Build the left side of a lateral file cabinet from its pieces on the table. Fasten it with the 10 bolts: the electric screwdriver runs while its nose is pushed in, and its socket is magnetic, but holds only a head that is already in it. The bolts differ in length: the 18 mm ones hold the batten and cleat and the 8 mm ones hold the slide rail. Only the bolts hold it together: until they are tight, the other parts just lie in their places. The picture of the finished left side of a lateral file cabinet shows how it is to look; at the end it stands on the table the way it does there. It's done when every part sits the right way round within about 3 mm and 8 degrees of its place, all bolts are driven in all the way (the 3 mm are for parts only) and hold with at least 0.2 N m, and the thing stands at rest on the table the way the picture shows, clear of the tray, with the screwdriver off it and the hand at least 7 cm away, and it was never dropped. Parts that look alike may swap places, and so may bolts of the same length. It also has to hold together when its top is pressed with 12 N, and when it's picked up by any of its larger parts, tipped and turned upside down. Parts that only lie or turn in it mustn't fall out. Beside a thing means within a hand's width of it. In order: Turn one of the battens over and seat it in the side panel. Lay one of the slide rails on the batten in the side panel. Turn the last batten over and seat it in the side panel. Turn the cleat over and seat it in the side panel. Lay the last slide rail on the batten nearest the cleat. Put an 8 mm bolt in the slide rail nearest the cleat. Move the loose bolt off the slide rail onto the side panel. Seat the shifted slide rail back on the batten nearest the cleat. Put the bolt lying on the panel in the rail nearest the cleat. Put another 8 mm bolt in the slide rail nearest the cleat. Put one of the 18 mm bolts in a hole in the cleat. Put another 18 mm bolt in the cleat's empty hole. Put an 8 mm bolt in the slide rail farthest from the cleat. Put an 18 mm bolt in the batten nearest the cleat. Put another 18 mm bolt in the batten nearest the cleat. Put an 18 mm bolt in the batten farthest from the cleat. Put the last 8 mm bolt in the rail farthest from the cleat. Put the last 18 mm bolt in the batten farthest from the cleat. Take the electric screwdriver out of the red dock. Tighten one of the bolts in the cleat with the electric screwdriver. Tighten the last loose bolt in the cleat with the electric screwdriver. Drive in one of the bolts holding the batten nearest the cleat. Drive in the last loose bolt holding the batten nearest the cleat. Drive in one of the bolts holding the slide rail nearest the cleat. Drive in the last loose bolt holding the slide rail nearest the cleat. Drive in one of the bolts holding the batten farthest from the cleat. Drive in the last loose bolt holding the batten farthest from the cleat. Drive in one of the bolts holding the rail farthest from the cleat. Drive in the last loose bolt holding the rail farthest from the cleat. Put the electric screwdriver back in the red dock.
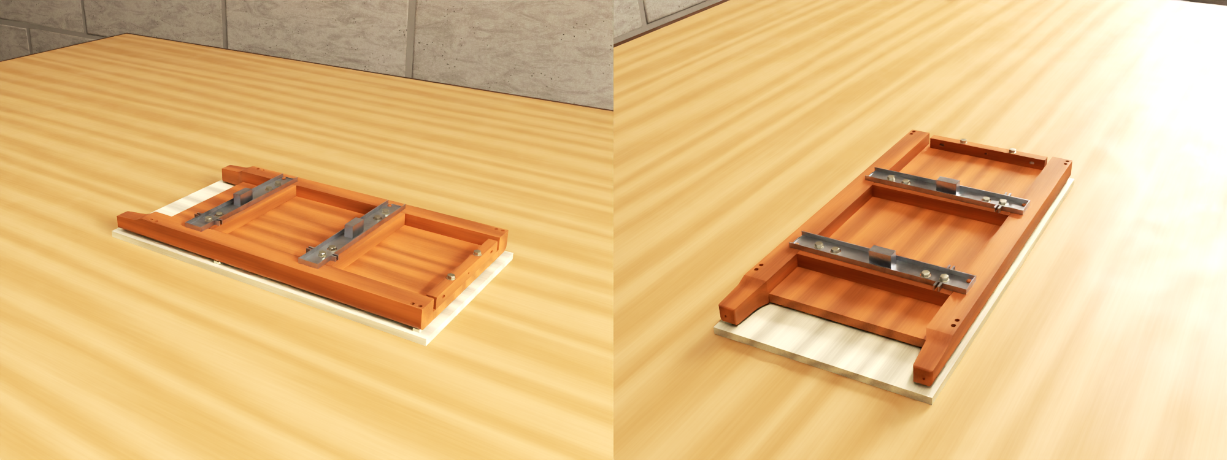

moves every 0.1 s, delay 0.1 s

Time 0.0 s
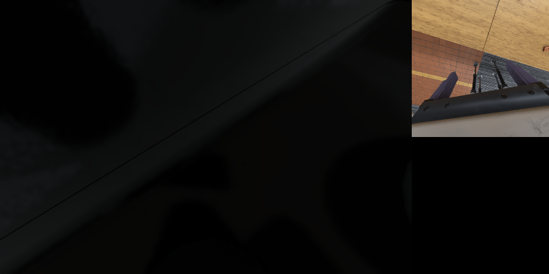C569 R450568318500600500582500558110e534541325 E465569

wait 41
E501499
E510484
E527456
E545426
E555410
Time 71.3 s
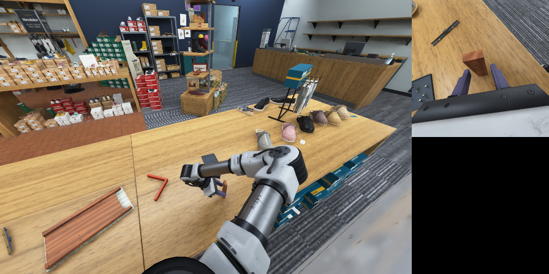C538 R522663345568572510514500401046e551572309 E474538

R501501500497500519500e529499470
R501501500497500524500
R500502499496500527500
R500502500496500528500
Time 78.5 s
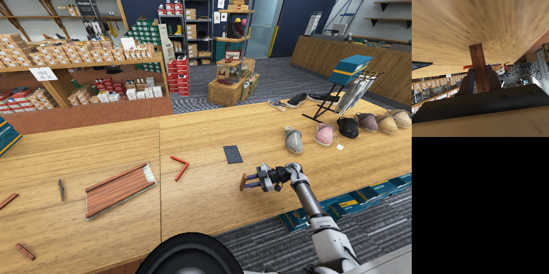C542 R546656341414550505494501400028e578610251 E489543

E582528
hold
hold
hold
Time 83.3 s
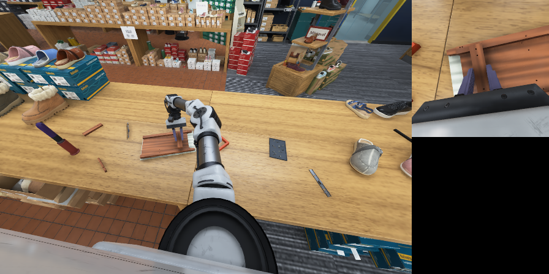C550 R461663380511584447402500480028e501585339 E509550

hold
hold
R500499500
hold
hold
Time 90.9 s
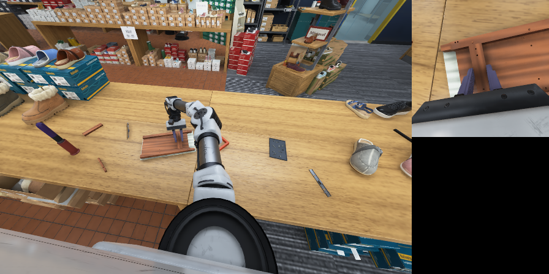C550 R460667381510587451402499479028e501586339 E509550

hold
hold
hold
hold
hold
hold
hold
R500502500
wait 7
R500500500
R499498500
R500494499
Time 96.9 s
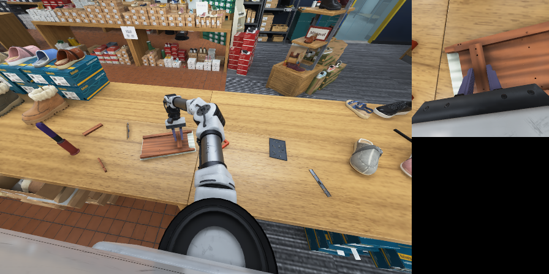C550 R460663381511588453402501479028e504582339 E509550

R500504499494500498500
R500503499
R500503500
hold
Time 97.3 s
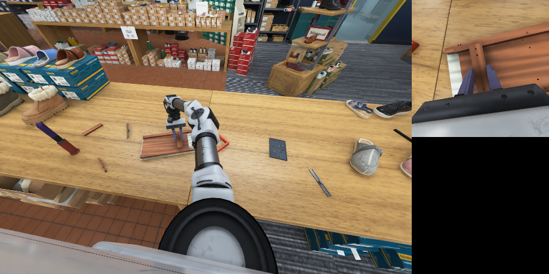C550 R460665380512584448402502479028e499586339 E509550

R500501502
R499501502502500500500
R499502501503500501500
R500503500503500501500
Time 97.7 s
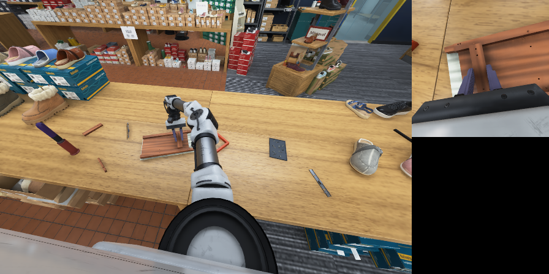C550 R460665381513585449402502479028e498586338 E509550

R500505500503500501500
R500507499
R500506499
R500507499
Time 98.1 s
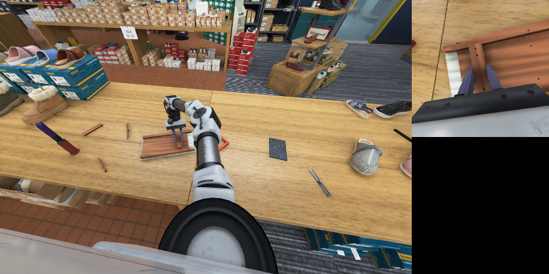C550 R460666381512586451402501479028e501585339 E509550

hold
R500507499
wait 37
R500506499
R500504499
R500501498
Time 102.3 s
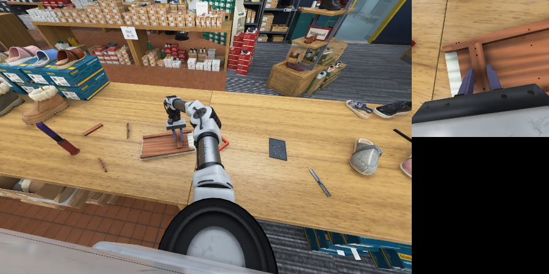C550 R460666381511587451402501480028e501585339 E509550

R500495498503500500500
R501491498504500500500
R501492499
hold
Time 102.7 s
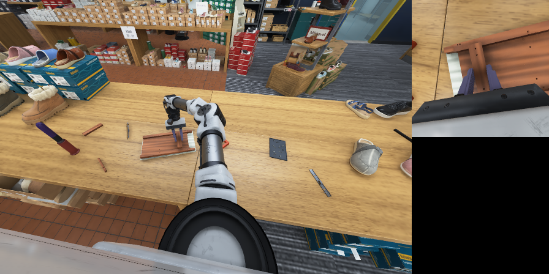C550 R460664380511589455402502480028e504582339 E509550

hold
R500500500
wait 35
R500502501
R500503501
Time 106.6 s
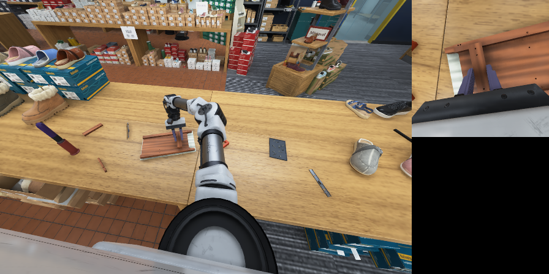C550 R460663380511588455402502480028e505581339 E509550

R500504500
R500503500
R500502501
R499501503
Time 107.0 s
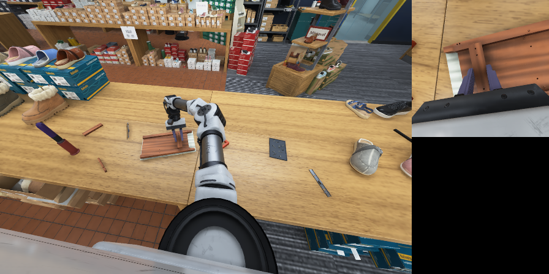C550 R460665381511588455402502480028e504582339 E509550

R499502502501499500500
R499503501503499501500
R500503500504500501500
R500505500
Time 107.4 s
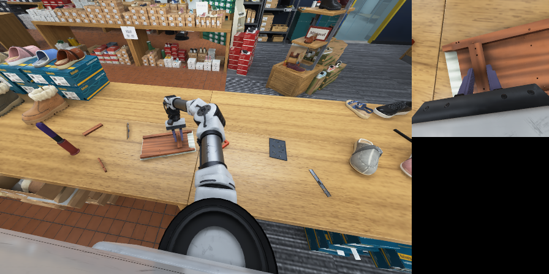C550 R460665381511589456402502479028e504583339 E509550

R500506500502500500500
R500506500
R500506499
R500507499
hold
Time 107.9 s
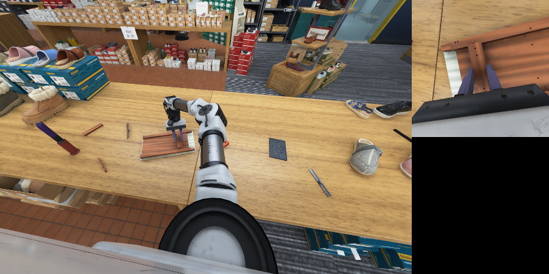C550 R460666381511590458402502479028e505582339 E509550

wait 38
R500504499
R501502499
R501496499502500500500
R501491499503499500500
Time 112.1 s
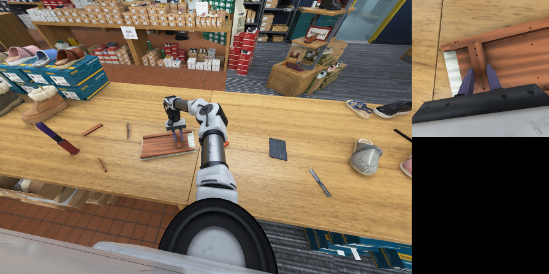C550 R460666381510590458402502480028e506582339 E509550

R500491499503499500500
R500496499501500500500
hold
hold
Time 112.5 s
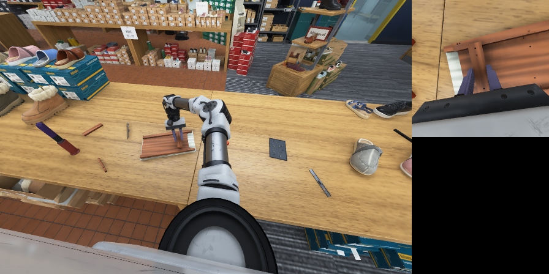C550 R460663381511591461402503479028e509578339 E509550

hold
hold
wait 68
R499502500501500501500
R499504500502501501500
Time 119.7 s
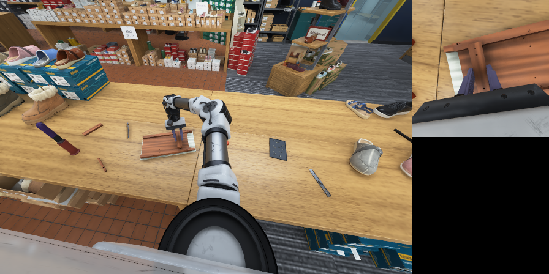C550 R460664381511591461402502479028e509579339 E509550

hold
R500502501
R499502502
R499502502
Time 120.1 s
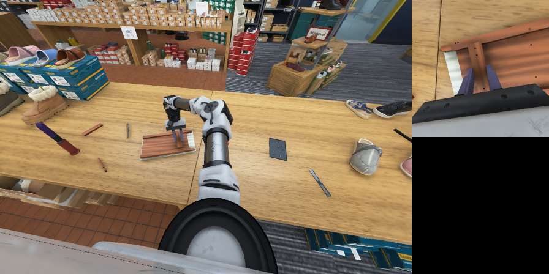C550 R460665381509592462402502480028e510579339 E509550

R500501501501500500500
R500501501
R500501501501500500500
R500502500501500500500
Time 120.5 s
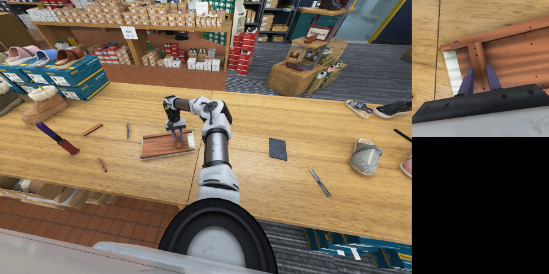C550 R460665381510592463402502480028e509579339 E509550

hold
hold
hold
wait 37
R500500500501500500500
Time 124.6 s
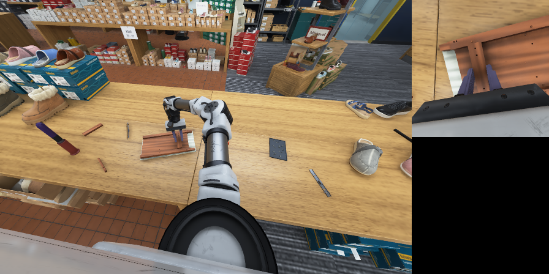C550 R460666381510593464402502480028e510579339 E509550

R500502500502500500500
R500503500
R500504501501500500500
R500503500
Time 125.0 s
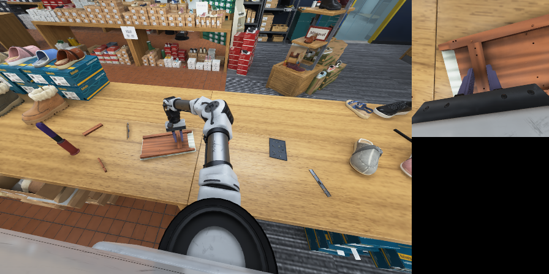C550 R460667381510593466402503480028e511579339 E509550

R500503500
R500503500
hold
R500501500
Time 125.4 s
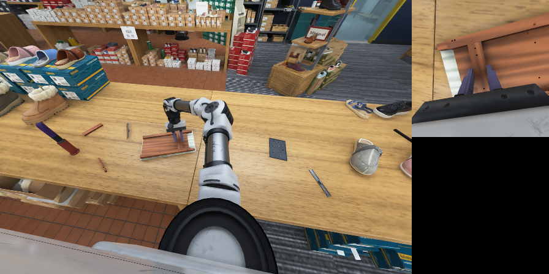C550 R460668381510593466402503480028e510579339 E509550

hold
hold
hold
hold
hold
hold
hold
hold
hold
hold
hold
hold
hold
hold
hold
hold
hold
hold
hold
hold
hold
hold
hold
hold
hold
hold
hold
hold
hold
hold
hold
hold
hold
hold
hold
hold
hold
R500502500
R501502500
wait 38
R500503500500500500515
R500503500500500500512
hold
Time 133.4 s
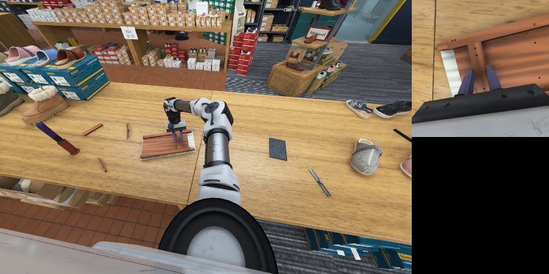C550 R460668381509593466402502480028e511579339 E509550

hold
R499502499
hold
hold
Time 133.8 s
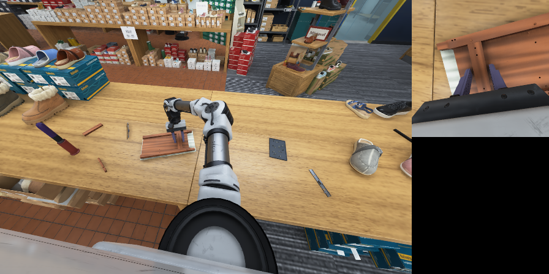C550 R460668381509593466402502480039e511580339 E509550

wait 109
R500499500
R500496500
R504489499e504488500
R509482498501500500500
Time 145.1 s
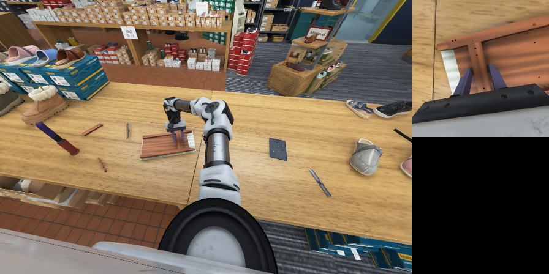C550 R460667381509593466402502480040e511579339 E509550

R520477495502500500500
R530477490502500500484
R541481487502500501500
R547487485502500501500
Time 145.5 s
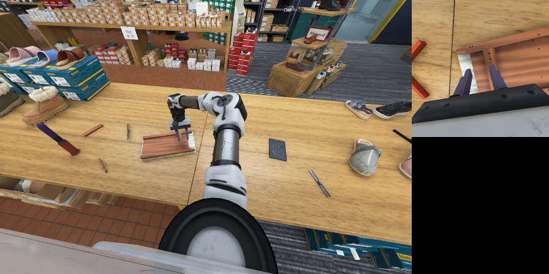C550 R469660378509594468402503480040e520572337 E509550

R552492483502500500500
R553495482502500500500
R553496481503500501500
R552497481
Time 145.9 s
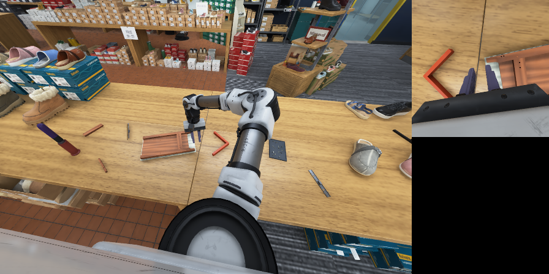C550 R490656371508596472402503480024e540563330 E509550

R553498481502501501500
R554499482503501500500
R554499482503500500500
R553499483502500500500
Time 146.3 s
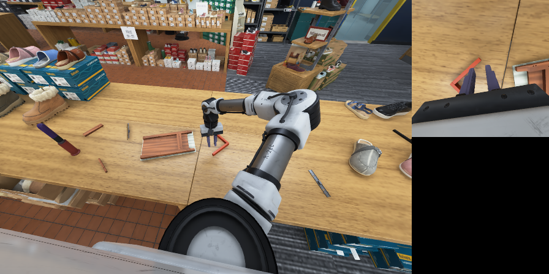C550 R512656364507597476402502481024e558557318 E509550

R553499483502500501500e534498463
R554498483503500501500e535502460
R554497482503500501500
R554496482503500500500
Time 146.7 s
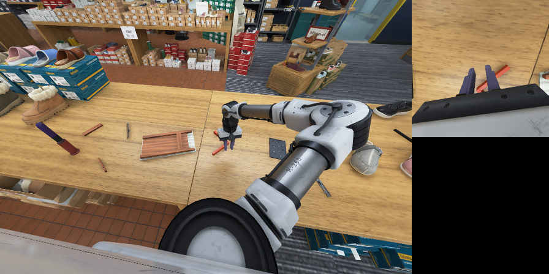C550 R534654357506598480402502481024e572554303 E509550

R553498482502500500500
R553499483502501500500
R553500482503501501500
R554501481503500501500
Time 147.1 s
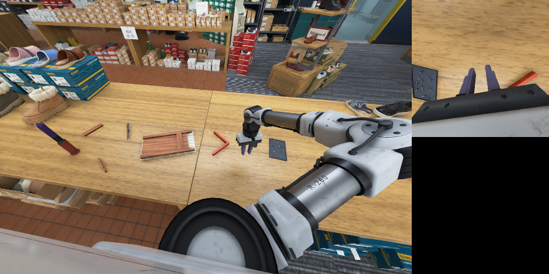C550 R556653350505598483402502482024e581552288 E509550

R554502481503500500500
R554503481503500500500
R554503481503500501500
R554502481503500501500
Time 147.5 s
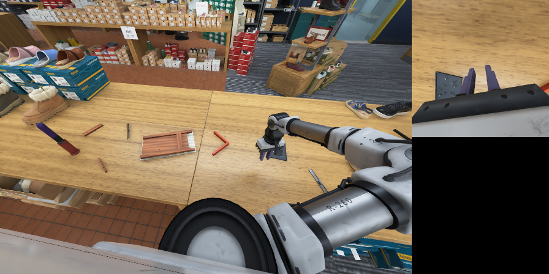C550 R575654343504599487402502482024e587552272 E509550

R553502482
R552503482502500500500
R551503482503500500500
R552503482504501500500
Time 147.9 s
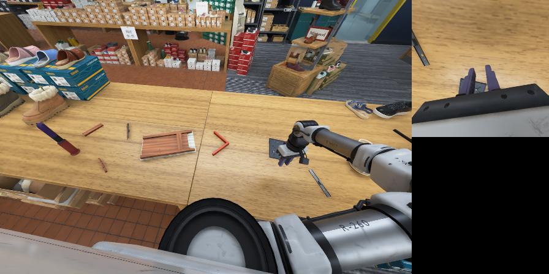C550 R597655335503599490402501482024e590554261 E509550

R552503483503501500500
R553503483503500501500
R553504482503500501500
R552505482503500500500
